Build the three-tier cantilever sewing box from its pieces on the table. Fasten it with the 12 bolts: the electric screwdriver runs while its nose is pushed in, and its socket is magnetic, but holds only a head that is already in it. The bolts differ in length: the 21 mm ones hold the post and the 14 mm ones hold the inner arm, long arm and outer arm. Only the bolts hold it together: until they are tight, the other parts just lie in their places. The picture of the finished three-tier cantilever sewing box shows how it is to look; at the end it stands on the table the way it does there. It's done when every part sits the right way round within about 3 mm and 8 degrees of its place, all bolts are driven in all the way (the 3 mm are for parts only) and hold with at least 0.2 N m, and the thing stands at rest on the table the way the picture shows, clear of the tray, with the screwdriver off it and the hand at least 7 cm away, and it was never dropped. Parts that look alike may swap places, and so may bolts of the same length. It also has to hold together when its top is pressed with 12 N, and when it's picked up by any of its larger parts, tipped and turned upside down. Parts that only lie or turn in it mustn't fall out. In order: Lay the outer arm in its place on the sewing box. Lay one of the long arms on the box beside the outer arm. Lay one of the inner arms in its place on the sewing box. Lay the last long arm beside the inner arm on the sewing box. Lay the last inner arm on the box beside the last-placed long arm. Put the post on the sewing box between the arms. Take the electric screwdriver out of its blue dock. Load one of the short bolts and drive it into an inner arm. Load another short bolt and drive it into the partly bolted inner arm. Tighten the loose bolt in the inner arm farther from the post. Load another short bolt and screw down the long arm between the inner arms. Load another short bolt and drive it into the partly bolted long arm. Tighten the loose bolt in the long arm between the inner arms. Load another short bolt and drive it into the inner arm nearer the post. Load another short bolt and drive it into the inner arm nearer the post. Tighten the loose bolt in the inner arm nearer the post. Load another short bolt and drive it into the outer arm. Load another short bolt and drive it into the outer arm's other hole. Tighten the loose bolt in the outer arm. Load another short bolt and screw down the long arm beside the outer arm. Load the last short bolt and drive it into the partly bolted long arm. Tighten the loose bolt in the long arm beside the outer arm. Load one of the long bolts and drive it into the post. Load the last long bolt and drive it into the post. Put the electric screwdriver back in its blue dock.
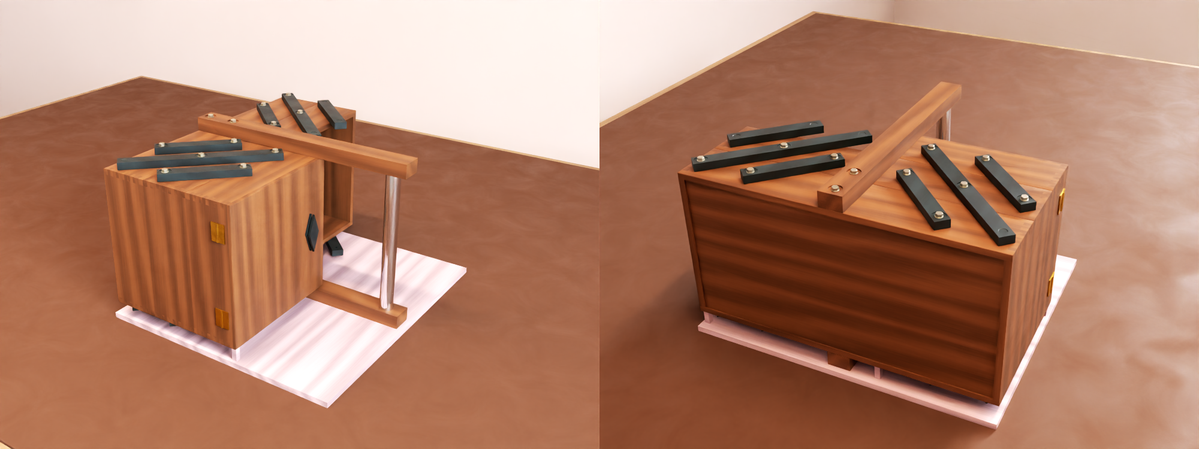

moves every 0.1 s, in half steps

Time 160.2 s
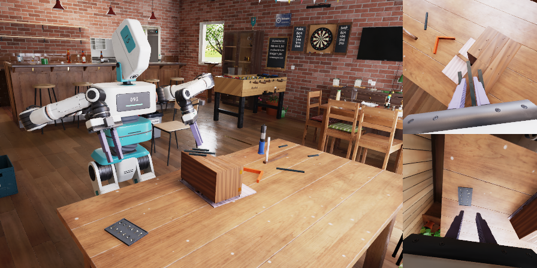C517 R418609501536589471565499576036e326576525 L503618581536593490482496402022e506546658

hold
hold
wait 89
L502500502
L510498506500496500500
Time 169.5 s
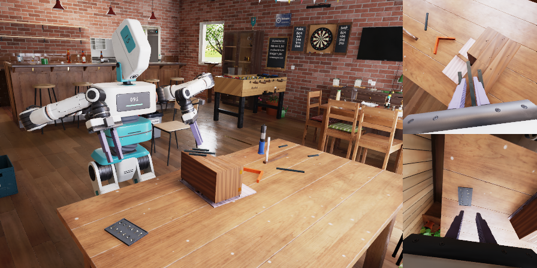C517 R418609501536589471565499576036e326576525 L503618581536593490482496402022e506545658

L524492513500494498500
L543486523500490498500
L561482536500486498500
L577480544500482496500
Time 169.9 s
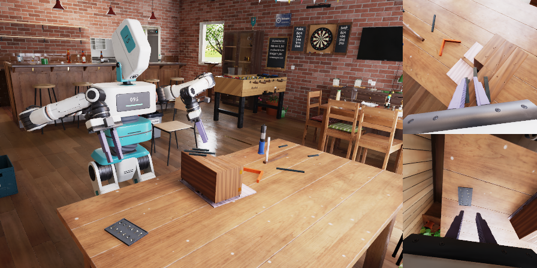C517 R418609501536589471565499576036e326576525 L512615586537592493489496401022e508545663

L585476548500482494500e507496548
L577476544500482494500
L563478536500486496500
L543486525500490498500
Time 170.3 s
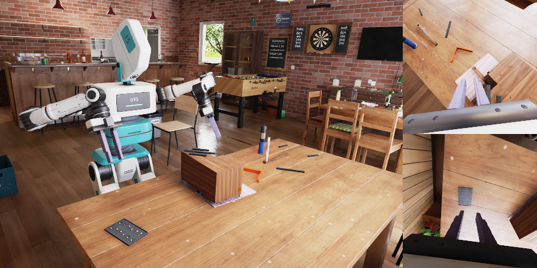C517 R418609501536589471565499576036e326576525 L528610596541591497502496400022e509545673

L528492515502492498500
L512496506
L504498502500500498500
L500500500
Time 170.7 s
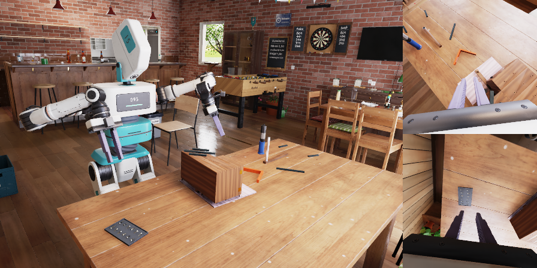C517 R418609501536589471565499576036e326576525 L532609598542591499505497400022e509545674

hold
hold
hold
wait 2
B500500502
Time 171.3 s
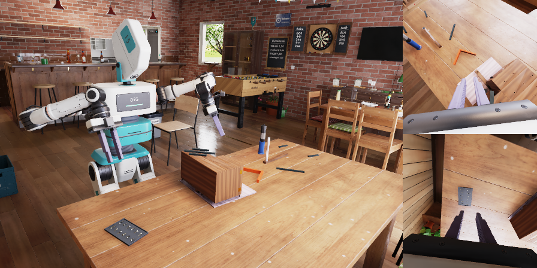C517 R418609501536589471565499576036e326576525 L532609598542591499505497400022e509545674

R506500500 L502500506500498500500 B500500506
R514500502500498500500 L506500514 B500500512
R522500507500496500500 L507500522500496500500 B500500519
R528500509500494500500 L507500528500494500500 B500500525
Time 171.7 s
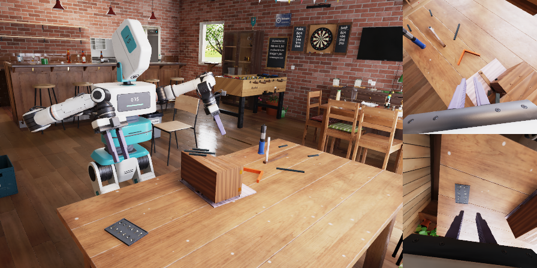C517 R426609503537589473561499579036e332576522 L535609606542591501510497401022e508546681

R530500509500494500500 L507500530500494500500 B500500531
R528500509500494500500 L507500530500494500500 B500500537
R528500511500494500500 L505502528500494500500 B500500543
R526500511500494500500 L505502528 B500500548
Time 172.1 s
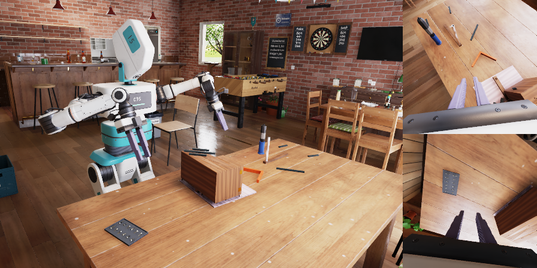C517 R448609511541589479548498588036e352577517 L539609629542591508525497403022e504547700

R524500511498496500500 L503500528500496500500 B500500553
R524498513498496500500 L501500526500494502500 B500500558
R522498513500496500500 L499500524500494502500 B500500562
R520500513500496500500 L499500522500496500500 B500500566
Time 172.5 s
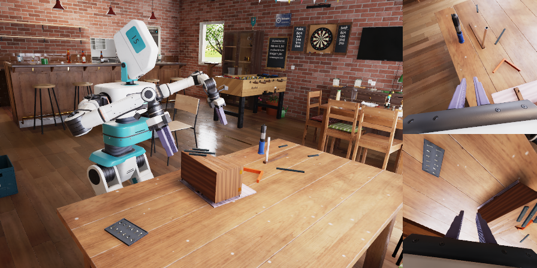C517 R475609528544589488529499596036e381576515 L540609663538591516545497411022e492548724

R516500512500496498500 L497498522502496500500 B500500570
R514498514500496498500 L495498520502496500500 B500500574
R512500512500496500500 L496500518500496500500 B500500577
R512500512 L496500516 B500500579
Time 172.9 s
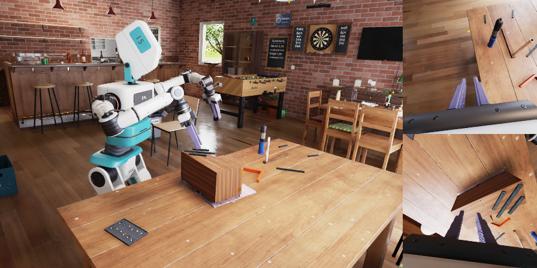C517 R502609555546589499504499600036e414577519 L532609701533591525566497425022e470549749

R510500510500498500500 L496500512500498500500 B500500581
R506500508500498498500 L496500510 B500500583
R504500508500498498500 L494500508500498500500 B500500584
R502500506500498500500 L496500506 B500500584
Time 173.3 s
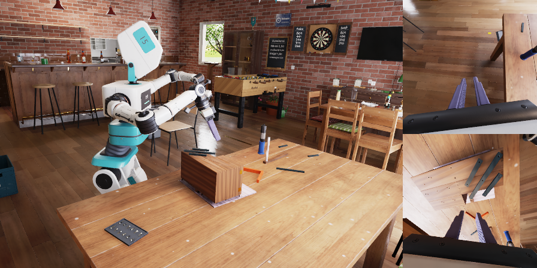C517 R523609590544589512477499597036e447577532 L512609739526591533583497445022e441550769

R502500504 L498500504500498500500 B500500584
B500500584
B500500584
B500500583
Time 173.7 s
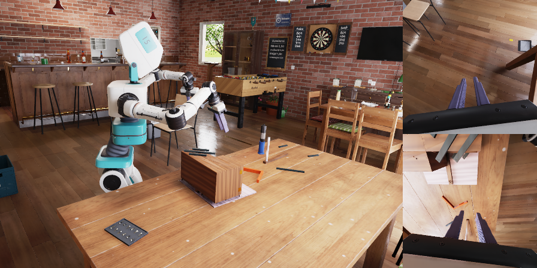C517 R534609628539589523452499588036e475576552 L485609769516591538595496468022e408550780

R498498496 L502500498 B500500581
R498498492 L506500494 B500500578
R500500490500502498500 L508498492502502500500 B500500576
R500500488 L510498494 B500500573
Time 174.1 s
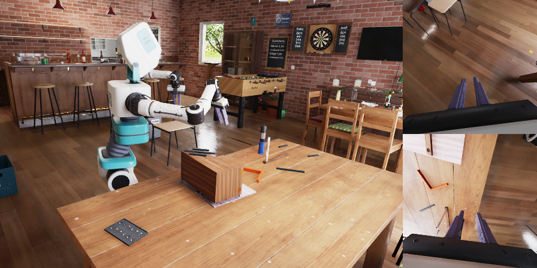C517 R535609663533589531433499574036e495576576 L454609789507591541600496491022e377550782

R500500486500502500500 L512500494500502502500 B500500569
R502500484500504500500 L514500494500504502500e512490496 B500500565
R502502482500504500500 L516500492500504500500 B500500561
R502500482500504500500 L516500494 B500500557
